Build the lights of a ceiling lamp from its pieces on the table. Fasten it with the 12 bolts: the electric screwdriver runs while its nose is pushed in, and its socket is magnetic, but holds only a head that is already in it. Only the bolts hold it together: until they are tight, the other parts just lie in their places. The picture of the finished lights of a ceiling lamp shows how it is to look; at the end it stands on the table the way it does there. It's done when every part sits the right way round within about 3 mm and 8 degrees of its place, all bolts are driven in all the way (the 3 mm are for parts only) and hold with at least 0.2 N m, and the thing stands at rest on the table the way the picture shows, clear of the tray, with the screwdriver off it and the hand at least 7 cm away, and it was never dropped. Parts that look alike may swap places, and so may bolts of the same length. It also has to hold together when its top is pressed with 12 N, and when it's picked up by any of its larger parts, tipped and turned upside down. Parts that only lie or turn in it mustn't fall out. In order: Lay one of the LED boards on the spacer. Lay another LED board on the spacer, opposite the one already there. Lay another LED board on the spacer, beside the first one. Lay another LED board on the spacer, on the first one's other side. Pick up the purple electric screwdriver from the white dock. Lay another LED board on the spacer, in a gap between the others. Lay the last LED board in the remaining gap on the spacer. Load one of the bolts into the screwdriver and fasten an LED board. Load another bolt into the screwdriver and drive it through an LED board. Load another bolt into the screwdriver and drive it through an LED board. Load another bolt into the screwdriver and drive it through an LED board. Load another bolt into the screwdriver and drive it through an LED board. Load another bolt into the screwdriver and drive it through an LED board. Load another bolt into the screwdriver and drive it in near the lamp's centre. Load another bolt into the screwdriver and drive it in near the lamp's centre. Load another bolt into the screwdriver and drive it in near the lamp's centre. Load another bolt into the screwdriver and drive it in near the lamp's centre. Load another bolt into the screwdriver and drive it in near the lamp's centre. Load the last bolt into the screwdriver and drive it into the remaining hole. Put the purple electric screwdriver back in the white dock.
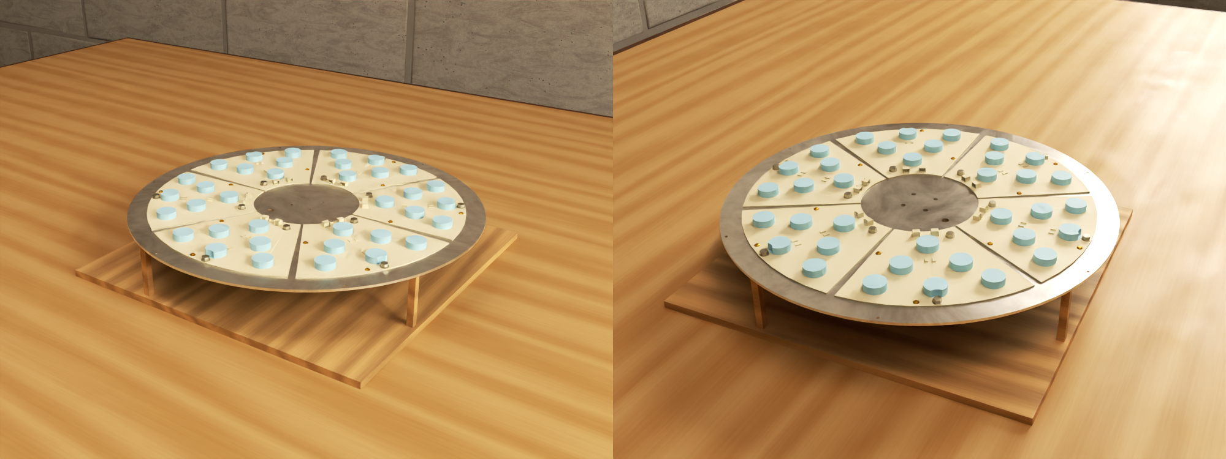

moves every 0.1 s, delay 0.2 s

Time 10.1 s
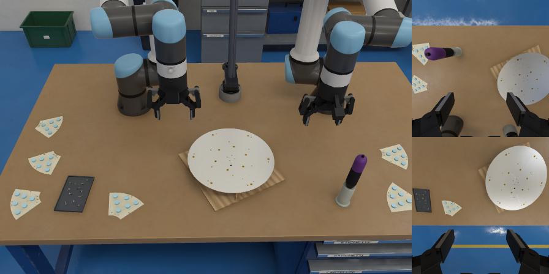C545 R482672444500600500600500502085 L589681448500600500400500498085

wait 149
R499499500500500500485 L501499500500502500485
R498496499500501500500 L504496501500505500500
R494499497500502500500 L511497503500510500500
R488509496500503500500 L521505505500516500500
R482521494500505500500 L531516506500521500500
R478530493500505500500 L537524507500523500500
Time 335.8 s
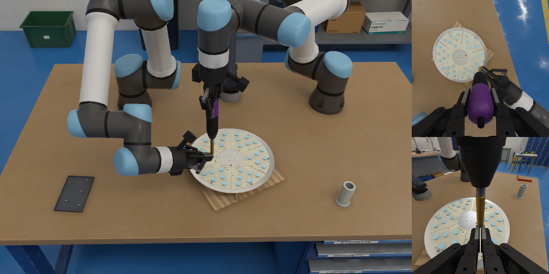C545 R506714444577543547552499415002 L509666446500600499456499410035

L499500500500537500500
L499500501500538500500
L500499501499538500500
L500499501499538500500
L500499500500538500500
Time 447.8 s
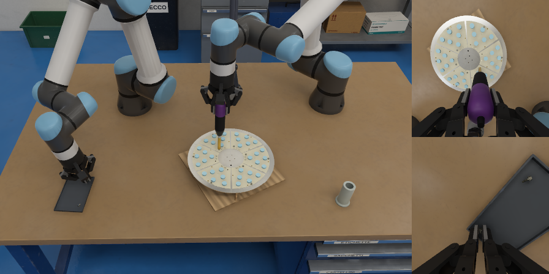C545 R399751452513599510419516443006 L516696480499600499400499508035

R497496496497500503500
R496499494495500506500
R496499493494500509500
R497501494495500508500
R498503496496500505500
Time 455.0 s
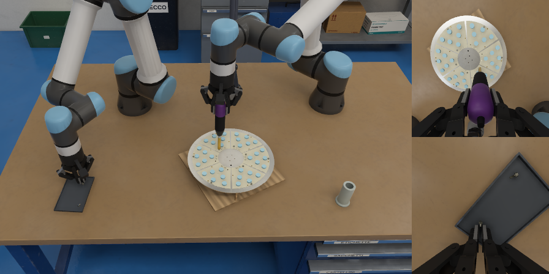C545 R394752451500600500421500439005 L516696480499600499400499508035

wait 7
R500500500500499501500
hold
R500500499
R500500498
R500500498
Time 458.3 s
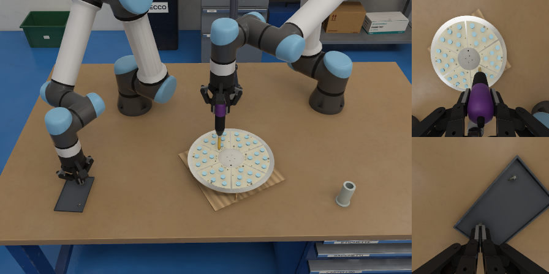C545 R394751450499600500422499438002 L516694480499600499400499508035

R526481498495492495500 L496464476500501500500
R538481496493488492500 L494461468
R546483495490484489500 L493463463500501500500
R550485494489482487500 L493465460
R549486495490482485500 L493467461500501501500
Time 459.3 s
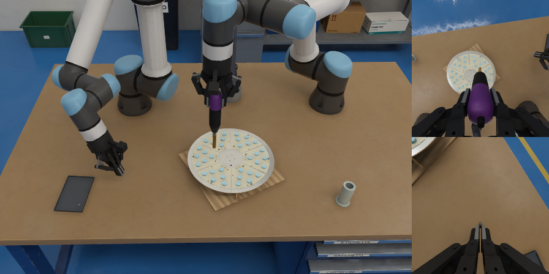C545 R438733446541590483464499407002 L510661447499600500401499511035

R551486497497481482500 L499507497
R549485497498482482500 L500504499
R548486497499482482500
R549486497500481481500 L500499500500501500500
R548486497501481481500
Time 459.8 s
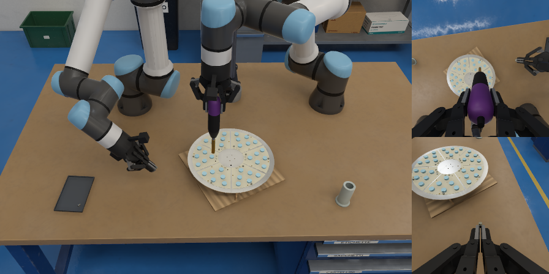C545 R465726444570571499498500400002 L510663445499600500401499511035

R548486497503482482500
R549486497504482483500
R548487497505482483500
R544489499506482483500
R538491502507483485500
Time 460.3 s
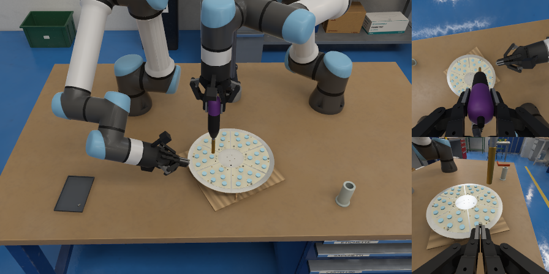C545 R492718443584546529533499405002 L509663445499600500401499512035

R529494504506487488500
R519497504505492492500
R511499503503495495500
hold
hold
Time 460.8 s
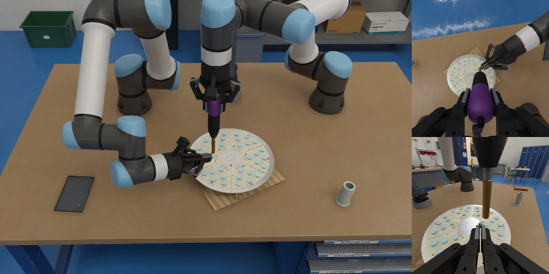C545 R506715445583527549552499414002 L510663445499600500401499512035

hold
R500500500
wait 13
L500500502
L500501504
L499502505
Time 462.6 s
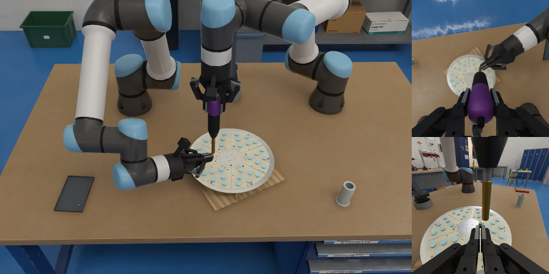C545 R506715445582527550552499415002 L510663445499600500401499512035

L499503504
R500499500 L499504502
L500503501
L500502501
L500501500
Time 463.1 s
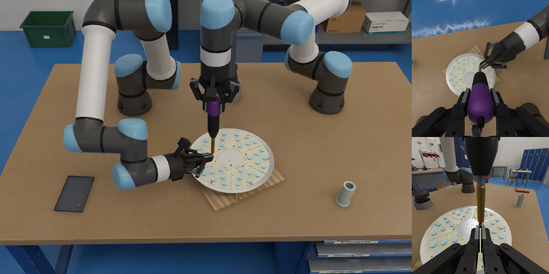C545 R506715445582527550552499415002 L509666447499600500401499512035

hold
L499501499
L498501499
hold
L499500500500494501500
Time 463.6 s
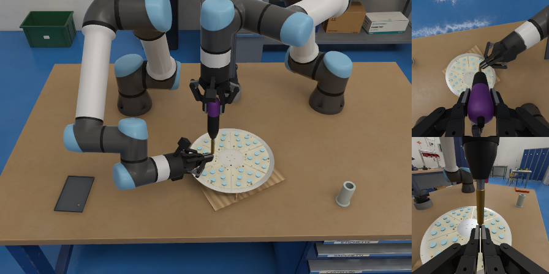C545 R506715445582527550552499415002 L509666447499600500401499512035

L500501500500486501500
L500501500500476501500
L500501500500467500500
L500500499500463500500
L501500499500462501500
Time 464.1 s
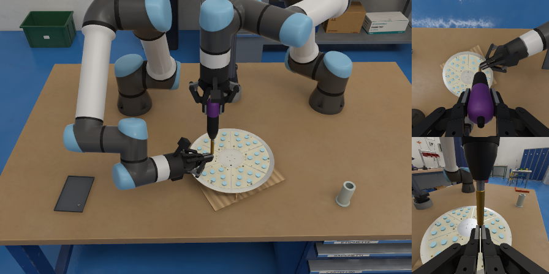C545 R506715445582527550552499415002 L509667447499600500401499484035

L501500499500461501500
L501499500500462500500
L500499500500462500500
L501499500500463500500
L501500500500473500500
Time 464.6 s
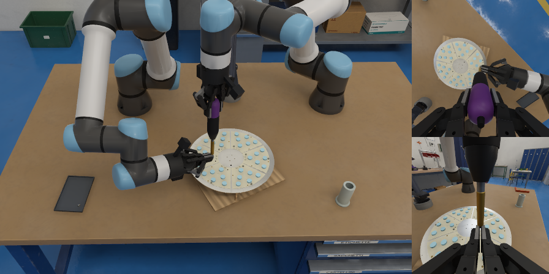C545 R506715445582527550552500415002 L509667446499600499437499422035

L501500500500489500500
hold
hold
hold
hold
hold
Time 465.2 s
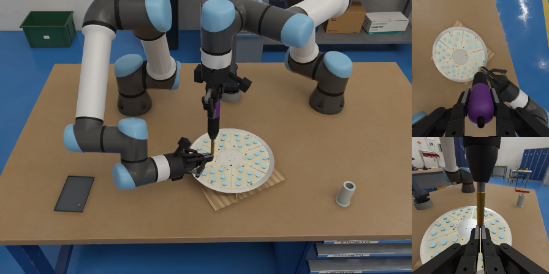C545 R506715445582527550552500415002 L509667446499600499464499407035

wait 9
R500500500500500500514
R500500500500500500508
hold
hold
R499501500 L499498500
R496503498 L499494500
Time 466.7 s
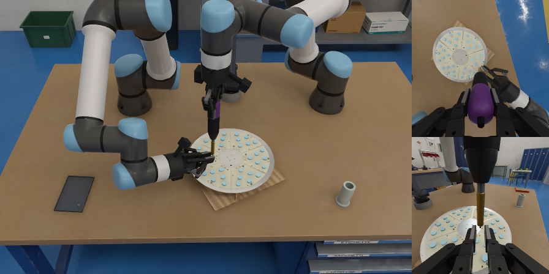C545 R506715445582527550552500415014 L510667446499600499464499407035

R492506495 L500490500
R482511492500503502500 L501492503
R472514491499508504500 L501497506
R464515490497515507500 L502506511
R459514491495521512496 L503516517
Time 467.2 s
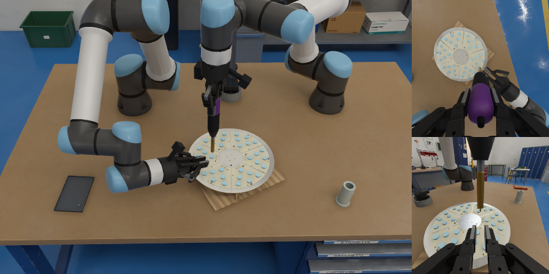C545 R498719442584529545547500412014 L509665448499600499464499407035

R456512492496526516500 L504526523
R456510492498530517500 L505532527500500499500
R455510492499531518500 L505534527
R455510493501530519500 L504534524
R454511493504531518500 L503530519
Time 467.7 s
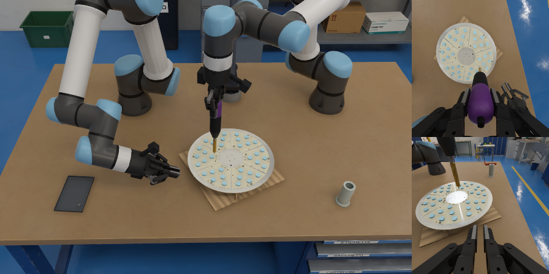C545 R474726437584554502500503400010 L512680460500600499464499407035

R454511493506531517500 L502525513500500499500
R454511493508531516500 L501517506
R453511493509532515500 L500511502
R454510493511531513500 L500504501
R453510494513531512500
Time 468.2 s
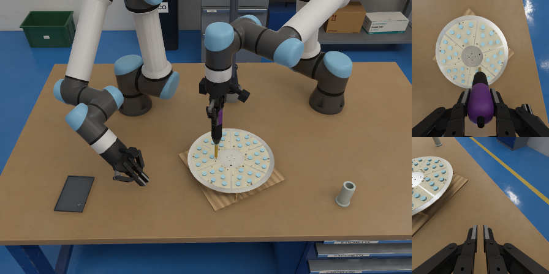C545 R449732433556577470445507417010 L513692466501600499464499407035

R453510494514531510500
R454510495515531509500
R453510495517531507500
R454511496518532504500
R455511496517532502500
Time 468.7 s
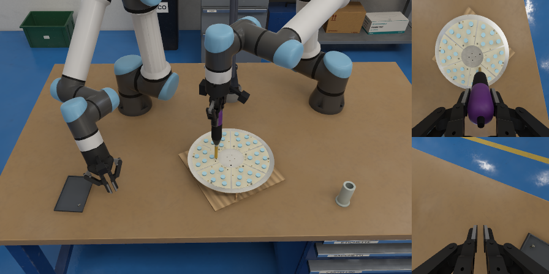C545 R423738430524593471407513465010 L513693466501600499464499407035

R457511495517531500500
R462513496516528498500
R469515497514525497500
R480514499509518498500
R490511500505511499500
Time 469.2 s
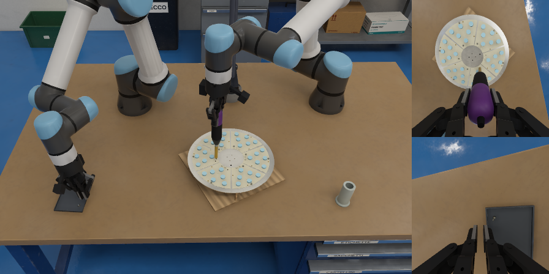C545 R401745428515598491404517523010 L513693466501600499464499407035

R497506500
R500502500501501500500
hold
hold
hold
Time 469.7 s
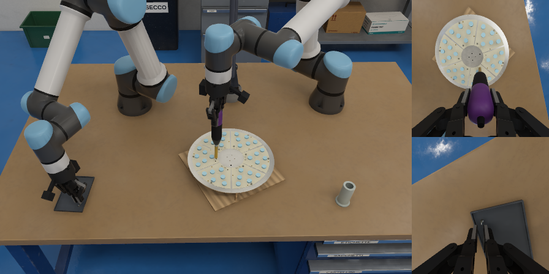C545 R399748428516599494407517534010 L513693466501600499464499407035

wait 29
R500501499 L499500499
R499504499 L499501499
R499505500 L499503499
R499505500 L499503499
R500505499 L500503499
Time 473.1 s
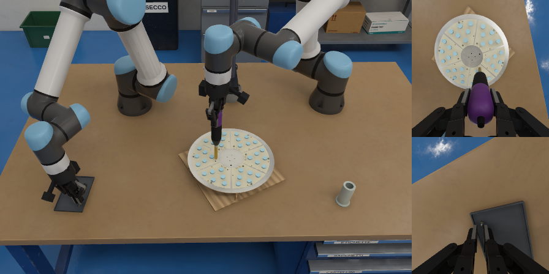C545 R398749428516599494407517534010 L512694466501600499464499407035

R500505500 L500503500
R500504500 L500502500
R500503500 L500501500
L500500500
hold
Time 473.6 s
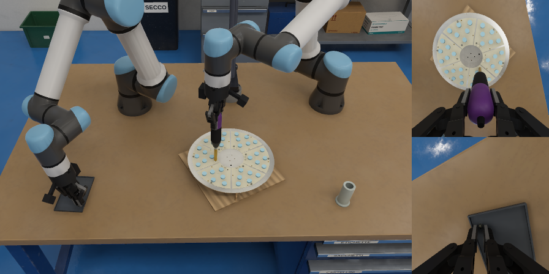C545 R398751428516599494407517534010 L512696466501600499464499407035

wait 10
L500500500
L500503500
L500505500
L500506500
L500505500
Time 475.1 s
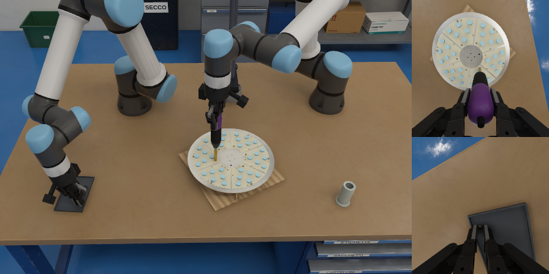C545 R398751428516599494407517534010 L512697465501600499464499407035

hold
L500504500
L500505500
hold
hold
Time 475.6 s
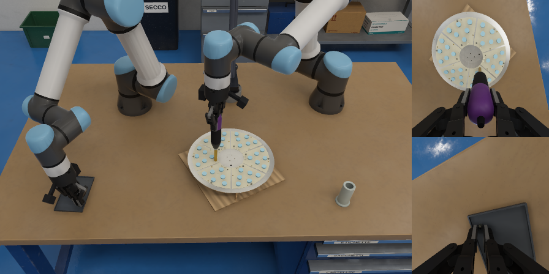C545 R398751428516599494407517534010 L512697465501600499464500407035

L500505500
hold
hold
hold
L500505500
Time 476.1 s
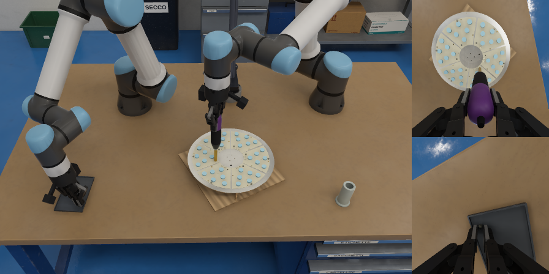C545 R398751428516599494407517534010 L512697465501600499464500407035

hold
hold
L500505501
hold
hold
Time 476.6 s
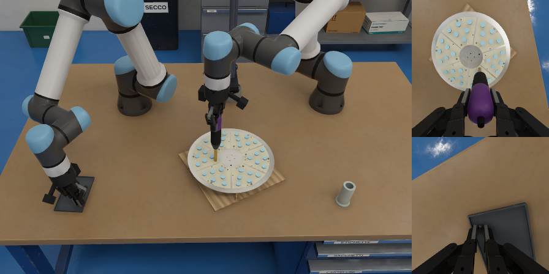C545 R398751428516599494407517534010 L512698465501600499464500407035

L500505500
hold
hold
hold
L501505500
